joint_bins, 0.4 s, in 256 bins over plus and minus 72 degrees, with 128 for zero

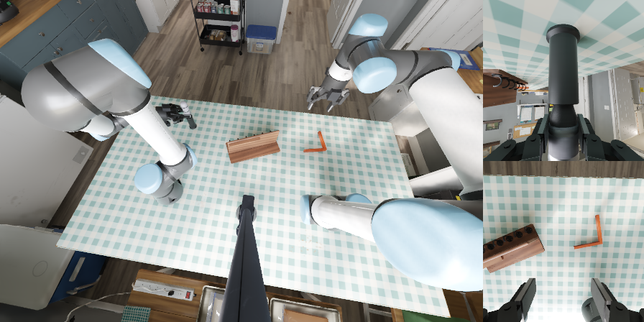R joints 7 -14 104 90 90 5, 431 -241 333, 1 1 -100, 2 -100 -1, 71. L joints -53 4 137 93 31 -143, 483 418 124, 45 -82 -34, 88 48 1, 35. Camera -100 9 842, 42 6 -91, 15 -99 0

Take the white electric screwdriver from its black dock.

143 135 117 123 128 114 211 128 120 124 116 128 128 77
